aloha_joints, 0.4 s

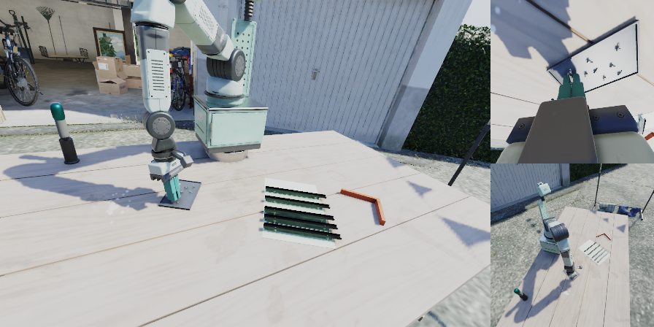R joints 52 54 6 120 36 8 54, 288 -290 25, 11 11 -99, -66 75 1, 5. Camera 861 -373 451, -77 43 -47, 43 90 11
[0.911, 0.947, 0.098, 2.097, 0.637, 0.138, 0.941, 0.06]

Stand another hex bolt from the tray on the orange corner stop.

[0.775, 0.924, 0.032, 1.974, 0.556, 0.498, 0.973, 0.06]
